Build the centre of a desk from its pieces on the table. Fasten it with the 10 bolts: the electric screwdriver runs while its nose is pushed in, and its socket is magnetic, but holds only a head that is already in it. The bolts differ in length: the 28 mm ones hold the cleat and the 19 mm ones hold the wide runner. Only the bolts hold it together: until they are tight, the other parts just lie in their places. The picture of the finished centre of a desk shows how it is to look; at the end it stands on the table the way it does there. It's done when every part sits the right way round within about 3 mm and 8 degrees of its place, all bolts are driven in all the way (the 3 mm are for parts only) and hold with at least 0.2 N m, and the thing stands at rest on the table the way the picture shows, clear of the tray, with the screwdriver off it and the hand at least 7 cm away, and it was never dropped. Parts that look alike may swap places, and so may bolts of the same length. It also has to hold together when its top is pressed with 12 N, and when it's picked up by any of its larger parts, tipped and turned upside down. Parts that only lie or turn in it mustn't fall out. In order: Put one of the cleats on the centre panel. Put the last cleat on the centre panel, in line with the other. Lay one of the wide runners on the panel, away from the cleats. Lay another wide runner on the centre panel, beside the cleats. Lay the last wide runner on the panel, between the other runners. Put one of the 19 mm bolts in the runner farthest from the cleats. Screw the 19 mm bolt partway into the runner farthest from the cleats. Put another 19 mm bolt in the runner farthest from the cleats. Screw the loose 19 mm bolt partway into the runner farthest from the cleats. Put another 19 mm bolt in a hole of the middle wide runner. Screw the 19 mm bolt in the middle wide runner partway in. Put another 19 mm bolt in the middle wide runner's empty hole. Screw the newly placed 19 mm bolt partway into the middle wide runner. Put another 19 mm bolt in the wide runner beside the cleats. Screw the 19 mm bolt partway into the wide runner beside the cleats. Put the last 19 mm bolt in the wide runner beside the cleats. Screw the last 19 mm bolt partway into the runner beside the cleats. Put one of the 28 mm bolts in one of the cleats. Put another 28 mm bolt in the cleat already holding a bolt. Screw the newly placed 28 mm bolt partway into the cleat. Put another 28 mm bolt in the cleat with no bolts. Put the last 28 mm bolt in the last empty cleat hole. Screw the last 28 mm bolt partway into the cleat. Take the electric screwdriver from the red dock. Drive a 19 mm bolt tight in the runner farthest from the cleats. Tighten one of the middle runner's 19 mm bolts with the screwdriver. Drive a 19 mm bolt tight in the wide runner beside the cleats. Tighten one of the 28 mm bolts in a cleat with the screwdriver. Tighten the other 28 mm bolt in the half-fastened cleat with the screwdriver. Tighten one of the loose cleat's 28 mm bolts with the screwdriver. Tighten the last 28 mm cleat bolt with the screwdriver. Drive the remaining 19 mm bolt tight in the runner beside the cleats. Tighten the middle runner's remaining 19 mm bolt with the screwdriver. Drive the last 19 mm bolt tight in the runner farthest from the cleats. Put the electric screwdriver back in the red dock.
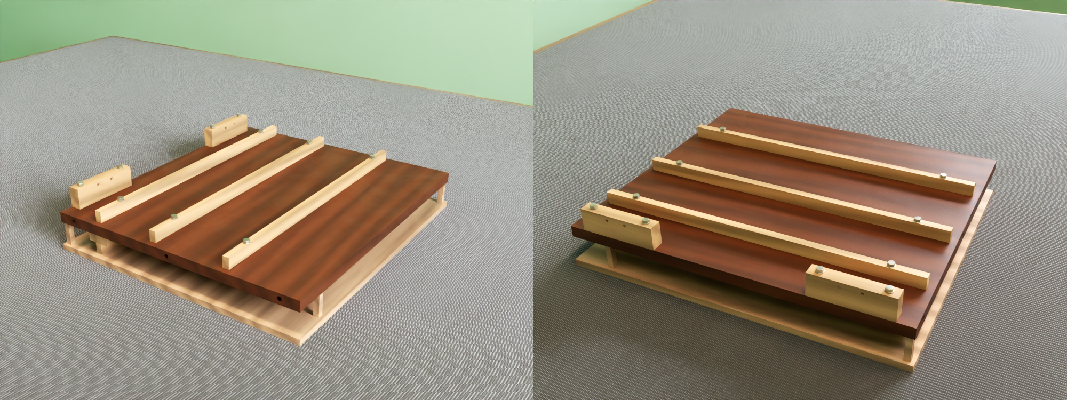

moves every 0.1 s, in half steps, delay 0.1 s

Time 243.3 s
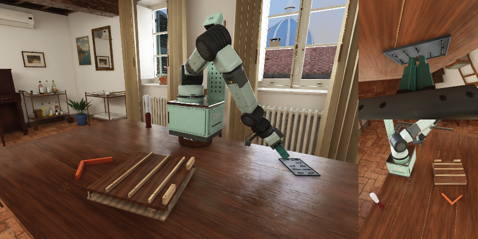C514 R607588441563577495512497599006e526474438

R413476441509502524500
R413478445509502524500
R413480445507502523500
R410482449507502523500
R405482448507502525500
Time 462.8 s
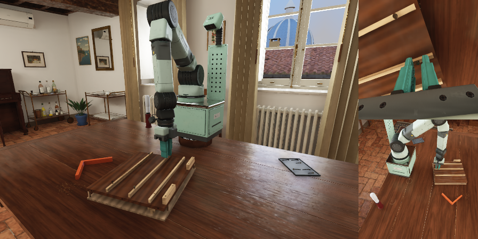C514 R483587440500600500549501587017e480449459

hold
hold
hold
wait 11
R500500500500500500483
hold
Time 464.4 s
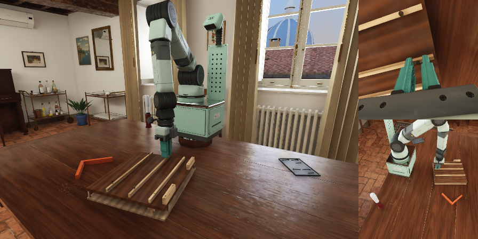C514 R483587440500600500544500590017e480449460

hold
hold
hold
hold
R500502500
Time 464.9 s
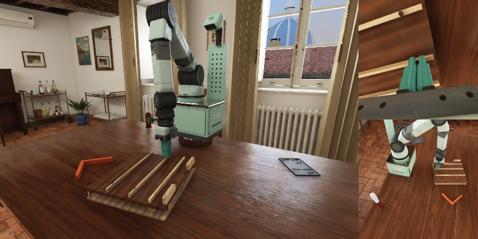C514 R483587440500600500544500590006e480449460

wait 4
R501502497500528500500
R501502497500564500500
R499502498500586500500
R500502500500594500500
R500502500500594500500
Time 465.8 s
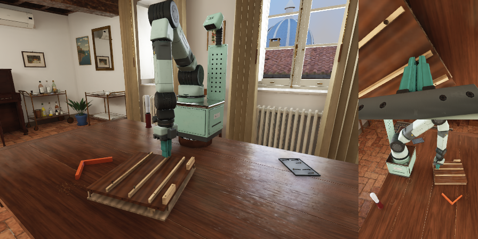C514 R483587440500600500575500566006e482448458

R500502500500594500500
R500502500500592500500
R500502500501594502500
R500502500500592500500
R500502500500592500500
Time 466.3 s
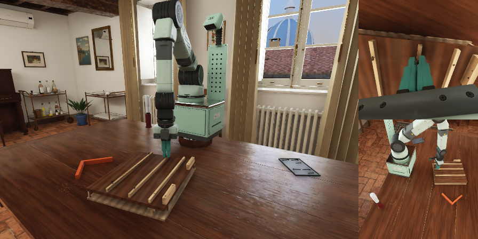C514 R483587440499600500599501484006e487448457

R500500500500592500500
R500502500500592500500
R500502500500594500500
R500502500500592500500
R500502500500590500500
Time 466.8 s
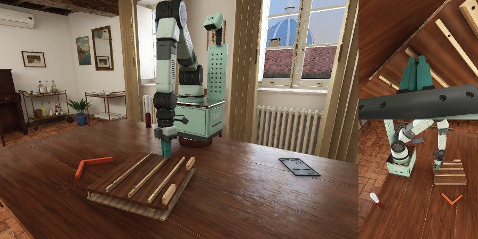C514 R482587440500600500552500414006e490448456

R500502500500592500500
R500502500500592500500
R502502499500594500500
R502502499500592500500
R502502499500592500500
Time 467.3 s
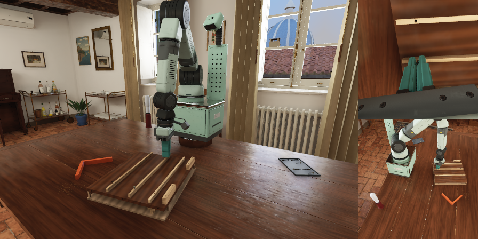C514 R482587440500600500468500405006e493448454

R502502499500590500500
R502502499500592500500
R502502499500594500500
R502502499500592500500
R502502499500592500500
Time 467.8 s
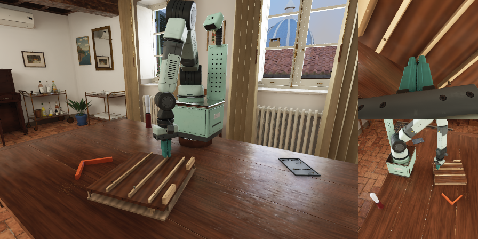C514 R482587440500600500407500463006e500449452

R502502499498590501500
R502502499498592501500
R502500499500592500500
R502500499500592500500
R502502499500592500500
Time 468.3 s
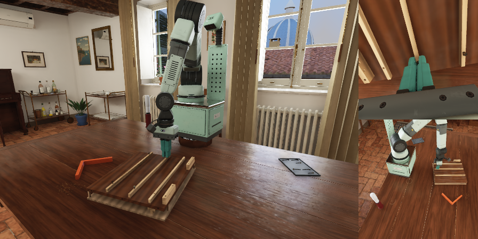C514 R483587440500600500411500547006e508451450

R502502499500594500500
R502502499500592500500
R502502499498570501500
R502502499497534499500
hold
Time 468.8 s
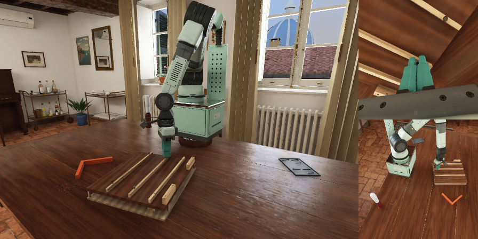C514 R483587440499600500473500596006e516454448

hold
hold
hold
R502502499502498499514
R502502499502498499511
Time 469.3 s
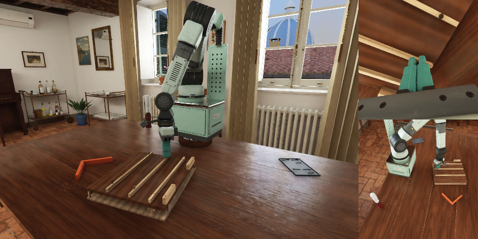C514 R483587440500600499477501597006e516454448

hold
hold
hold
hold
hold
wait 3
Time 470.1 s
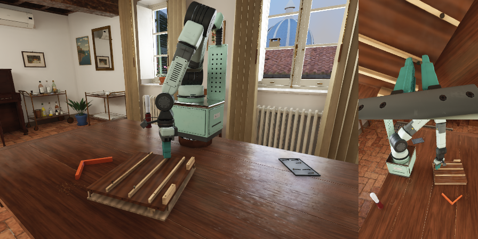C514 R483587440500600500476500597017e516454448

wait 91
R500498500500498500500
R500496500500494500500
R500490500500486500500
R502480499500476500500
R507470497500466500500
R519464495501460502500
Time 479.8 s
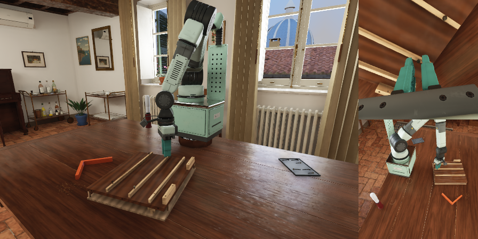C514 R483585440500600500466500594017e516452449

R537464490500458504500
R558472484500458506500
R576478480502454506496
R586482478503450507500
R590486479503448507500e597500536
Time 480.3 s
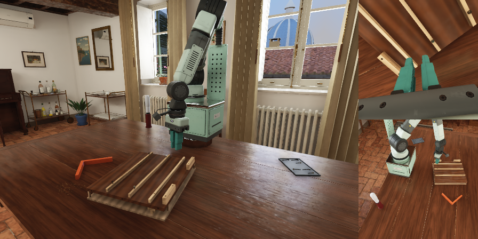C514 R495576436496600500432498573017e529445457

R599488479504444509500
R605488484505444509500e613516549
R605490488505444509500
R603494491505446509500e592522557
R602496491507446508500e590528558
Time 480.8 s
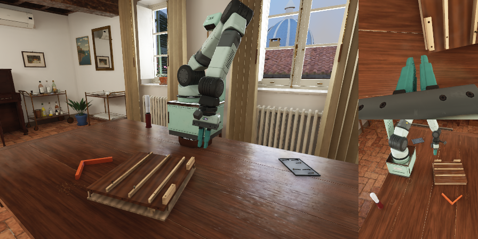C514 R522573431488599500405489530013e557447468

R601498496509446507500
R603500500509448507500
R603504501510448509500
R602506504510450509500
R603508508511452507500
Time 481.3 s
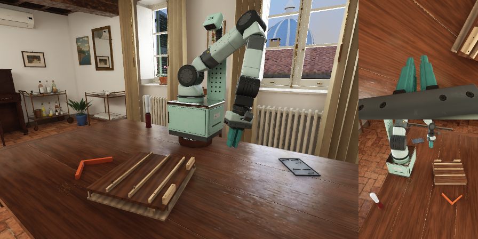C514 R550572430480598500404480478013e577454483

R603510512511450507500
R601514513512450508500
R603518517514452508500
R604520520514452508500
R600520522514454508500e523536510
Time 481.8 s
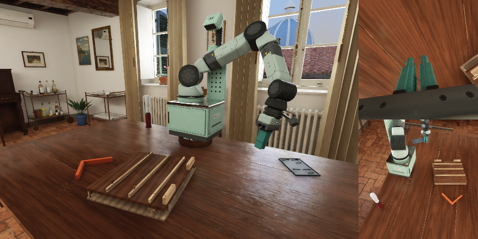C514 R578576433473596500427479435013e587463492

R599522524515454507500e516534498
R600522526515454507500e514536492
R599522529517454506500
R596524532517454506500
R593528535517456506500e517558494
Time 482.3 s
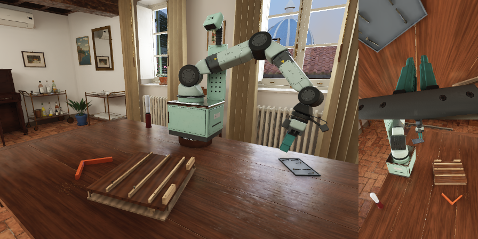C514 R606581439466594500463487408013e593474492

R586532536515460507500
R571536529513466506500
R548540525510474505500
R525542516507484502500
R509538507
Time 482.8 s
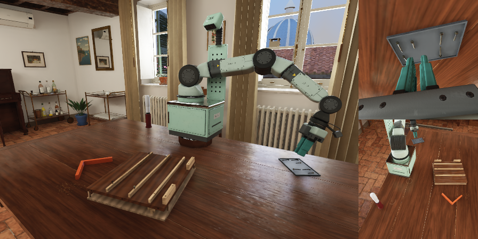C514 R627590447460591500498499400013e598492491

R498528501
R497516499
R500508500
hold
hold
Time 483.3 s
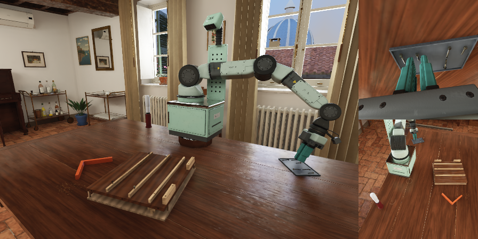C514 R627597448460592500501500400013e598498491

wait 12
R497502499
R497504499
R500506500
hold
R500504500
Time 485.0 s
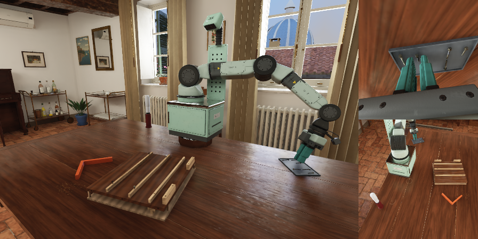C514 R627597448460592500501500400013e598498491

R499504498
R497506499
R498504501
R500504500
R500504500
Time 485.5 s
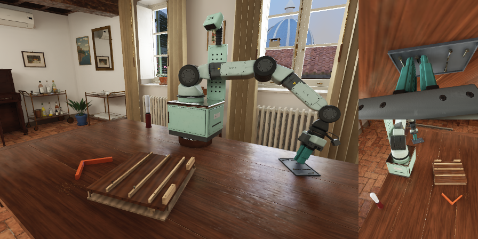C514 R627598448460592500501500400013e598499490

R500506500
R500504500
R500506500
R500504500
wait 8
Re496498491
R500502500500498500497
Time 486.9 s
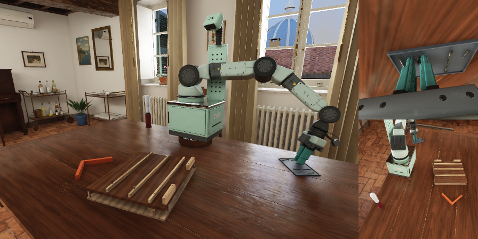C514 R627599448460592500501500400013e598500490

hold
hold
R500502500500502500497
hold
R500504500500500500497
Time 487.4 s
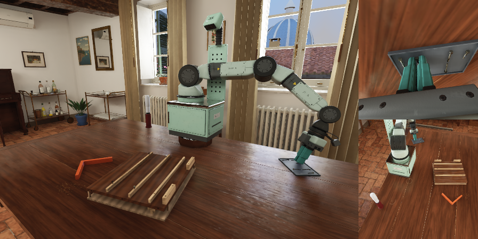C514 R627599448460591500501500400006e598499489

hold
hold
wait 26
R498502501
R500498500
R498492501500498500500
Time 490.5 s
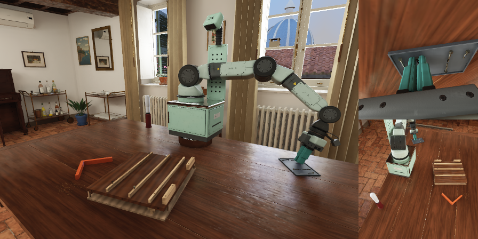C514 R627599448460591500501500400006e598499489

R494482500500492500500
R485476501501480497500
R477478500501468497500e493438509
R471484502500458500500e490438508
R467492504498452501500e488440507
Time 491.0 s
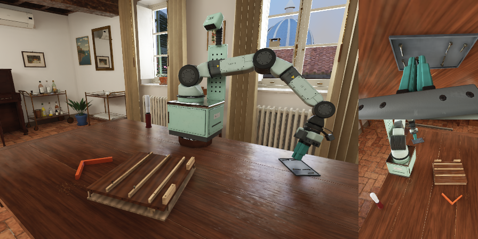C514 R623595448461592493519500402006e597490491

R468502506498452501500
R474510504501462502500e493472505
R484512504501476502500
R492512501498488501500e499498496
R498512501498494501500
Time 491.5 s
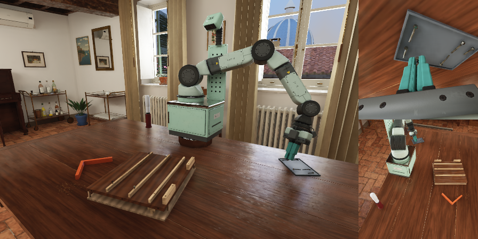C514 R617596449465592479551500414006e595480493

R497508499
R499506498
R500504500
hold
R500502500
